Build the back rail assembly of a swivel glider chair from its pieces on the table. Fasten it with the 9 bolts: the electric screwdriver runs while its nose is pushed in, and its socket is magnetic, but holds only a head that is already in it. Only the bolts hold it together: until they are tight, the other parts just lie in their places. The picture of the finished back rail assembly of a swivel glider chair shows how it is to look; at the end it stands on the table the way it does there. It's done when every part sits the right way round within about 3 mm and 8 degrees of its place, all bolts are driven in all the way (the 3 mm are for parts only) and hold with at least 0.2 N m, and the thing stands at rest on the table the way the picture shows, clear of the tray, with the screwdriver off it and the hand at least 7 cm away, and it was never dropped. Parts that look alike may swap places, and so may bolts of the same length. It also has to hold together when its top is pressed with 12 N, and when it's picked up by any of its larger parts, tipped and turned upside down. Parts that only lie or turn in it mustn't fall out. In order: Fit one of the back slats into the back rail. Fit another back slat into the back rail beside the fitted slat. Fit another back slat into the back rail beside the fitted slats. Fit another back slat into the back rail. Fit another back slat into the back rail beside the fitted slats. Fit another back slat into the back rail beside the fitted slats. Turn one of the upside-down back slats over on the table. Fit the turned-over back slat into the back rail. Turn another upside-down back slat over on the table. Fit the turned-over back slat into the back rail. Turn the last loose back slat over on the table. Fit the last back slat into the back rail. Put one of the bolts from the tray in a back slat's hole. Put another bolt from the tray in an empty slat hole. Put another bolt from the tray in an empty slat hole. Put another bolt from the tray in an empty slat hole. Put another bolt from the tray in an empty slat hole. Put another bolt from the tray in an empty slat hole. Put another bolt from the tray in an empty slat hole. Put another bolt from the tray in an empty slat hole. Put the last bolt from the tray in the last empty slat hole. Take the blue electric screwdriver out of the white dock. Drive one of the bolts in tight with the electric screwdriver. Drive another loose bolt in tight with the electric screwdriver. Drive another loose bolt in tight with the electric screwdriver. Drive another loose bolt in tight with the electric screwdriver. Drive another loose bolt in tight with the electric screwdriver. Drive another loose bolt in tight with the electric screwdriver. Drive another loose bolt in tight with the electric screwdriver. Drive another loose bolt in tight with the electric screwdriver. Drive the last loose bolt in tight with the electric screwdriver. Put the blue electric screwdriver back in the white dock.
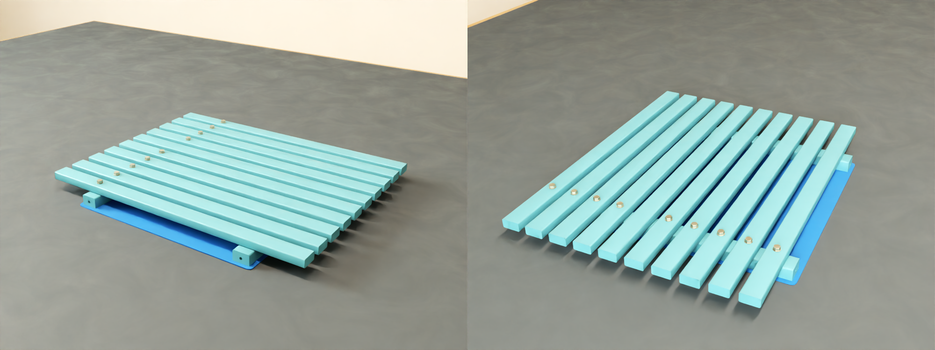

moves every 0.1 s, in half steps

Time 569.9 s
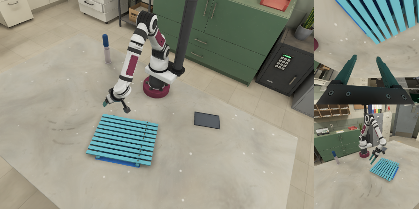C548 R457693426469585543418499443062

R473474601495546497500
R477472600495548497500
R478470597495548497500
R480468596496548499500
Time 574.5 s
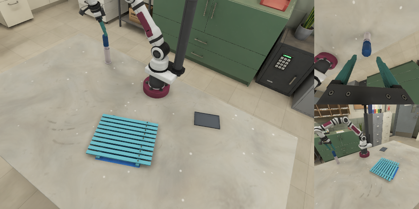C548 R436665544523597509470499595062

R502534499500508500500
R502544499
R501556497
R499566498
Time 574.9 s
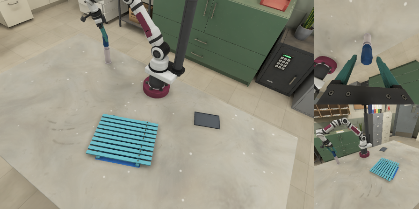C548 R436676544524597508473499596062

R498568501
R498558501
R498544501
R500534500
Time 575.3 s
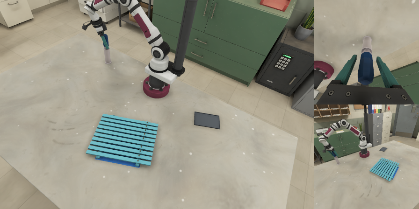C548 R436688544524597508473499596062

R500524500
R500512500
R500504500
hold
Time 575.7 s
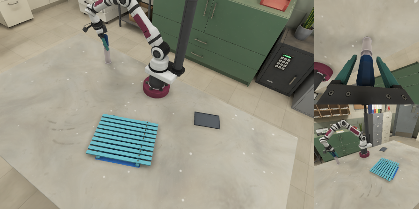C548 R436691544524597508472499596062

R500500500500500500460
R500500500500500500460
R500500500500500500460
R499498498500500500460
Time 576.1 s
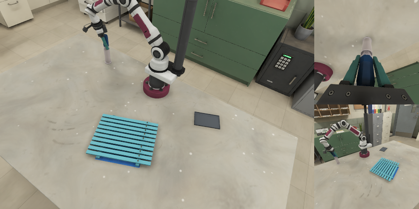C548 R436691544524597508473499596034

R500498500500500500461
hold
hold
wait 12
R500494500
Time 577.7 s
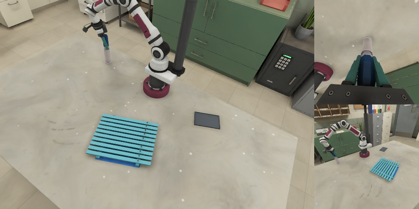C548 R436690544524597507473499596034

R500486500
R500470500
R500446500
R500426500
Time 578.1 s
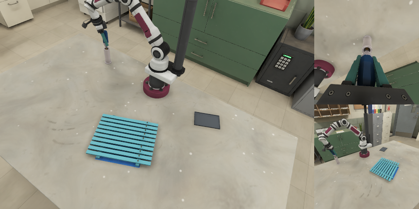C548 R436682544523597508472499596034

R503412501
R503412501
R502418499
R501434497
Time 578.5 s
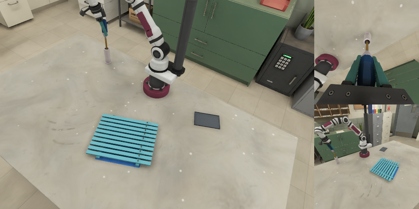C548 R437664544523597508472499596034

R499456498
R498476501
hold
R500496500
hold
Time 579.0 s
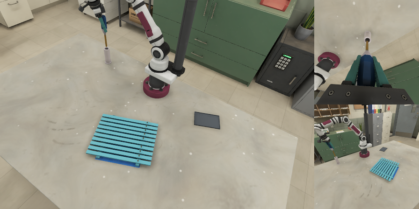C548 R436660544524597508472499596034

R500498500
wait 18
R496498493500498500500
R492498482500494500500
R484498463500486500500
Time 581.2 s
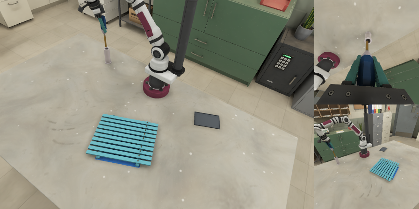C548 R436660542524597508470499595034

R478500442498478501500
R473502422498470501500
R472504410498464501500
R476504403500462500500
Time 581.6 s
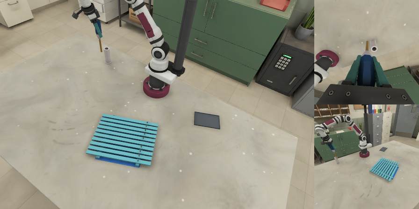C548 R430660526521597513450499587034

R480504397498462501500
R488504397498462501500
R495508397497462499500
R502508399497462499500
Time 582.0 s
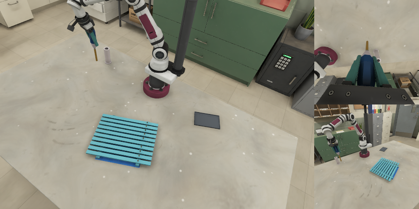C548 R427662504517597520428498569034

R505506402497460499500
R509506401498460501500
R513504395498460501500
R519502395497460499500
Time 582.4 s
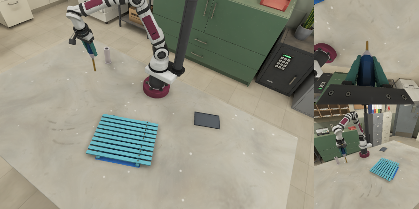C548 R428664482510597524410498544034

R524502396497458499500
R530502401497458499500
R536502403497458499500
R544504406497456499500
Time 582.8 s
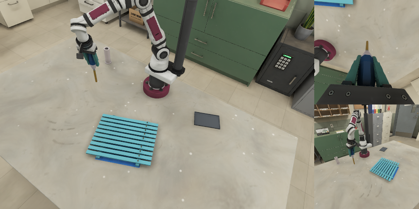C548 R434664460502597526401498514034

R548506414497456499500
R553504416497456497500
R559504414497456497500
R566504416497454499500
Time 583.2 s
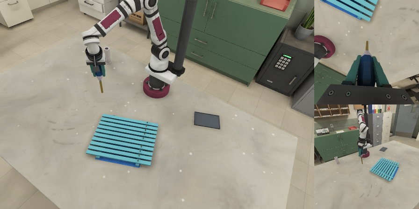C548 R446666440494597525402499481034

R572504423497454499500
R576506430499454496500
R579506437499454496500
R583506444499452498500
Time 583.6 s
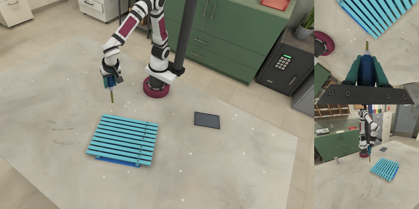C548 R462667424486597521415499448034

R587504450499452498500
R590504453499452496500
R594506458499452496500
R596506466499450496500
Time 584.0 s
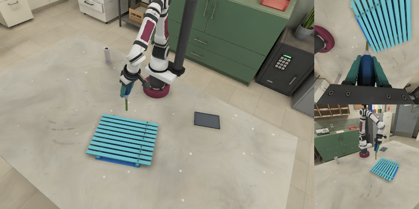C548 R482668414478596515439499421034

R599506475499450496500
R593506481499454496500
R582506487501460496500
R560512492501470497500
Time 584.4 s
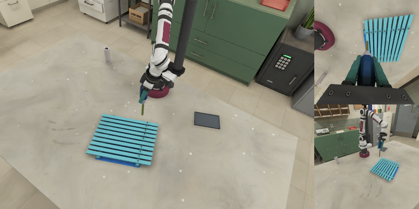C548 R502670409475597507469499405034

R536522495499480498500
R518528497
R506528498
R501518497
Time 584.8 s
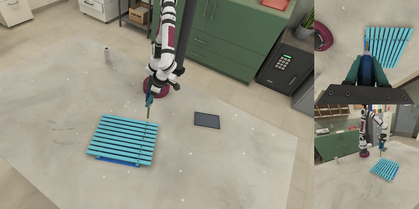C548 R507676408476597505478499403034

hold
hold
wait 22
R498500501
R497502497
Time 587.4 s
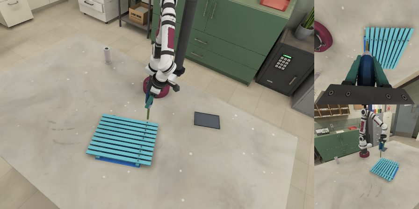C548 R507677408476597504478499403034

R494506494
R490514488
R487522485500498500500
R484526482
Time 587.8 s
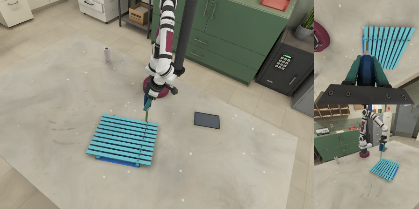C548 R505680406476597505478499402034

R481524481
R485518486
R491514490
R496508495
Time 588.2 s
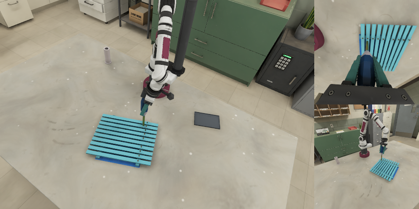C548 R502685403476597505478499402034

R499504498
R500502500
R500502500
R500502500
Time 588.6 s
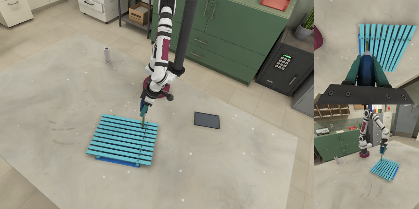C548 R502686402476597504478499402034

hold
R500500500
hold
hold
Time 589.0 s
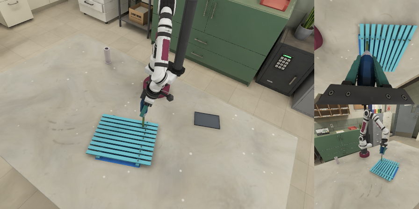C548 R502687402476597504478499402034

hold
hold
hold
hold
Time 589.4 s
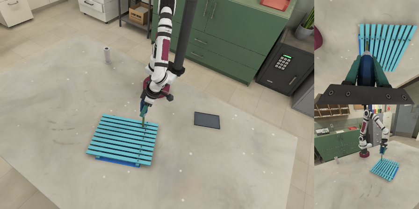C548 R502687402476597504478499402034

hold
hold
hold
hold
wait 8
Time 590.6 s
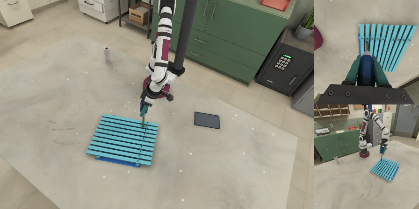C548 R502687402476597504478499402034

hold
hold
hold
hold
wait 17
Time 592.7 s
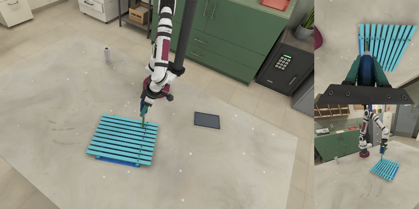C548 R502687402476597504478499402034

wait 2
R501490502
R501482502
R503480501
R505484503
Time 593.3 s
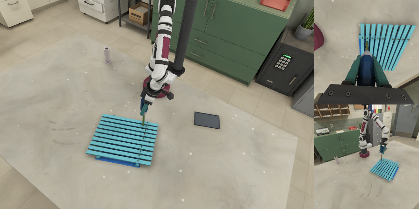C548 R502684403476597504478499402034

R509488510
R516494518
R519498521
R519498519
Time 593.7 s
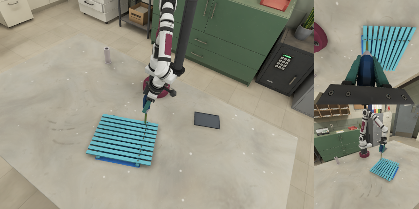C548 R505683406475597504478499402034

R514498512
R508500506
hold
R501500502
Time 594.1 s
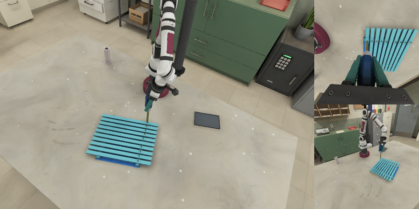C548 R507683408476597504478499402034

R500502500
R500504500
R502504499
R502504499
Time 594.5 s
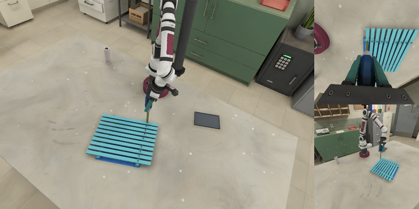C548 R507684408476597504478499402034

hold
R498500501
hold
R500500500
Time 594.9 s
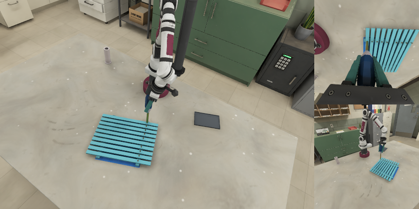C548 R507684408476597504478499402034

hold
hold
hold
hold
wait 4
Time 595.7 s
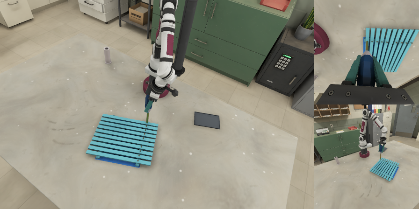C548 R507684408475597504478499402034

hold
hold
hold
hold
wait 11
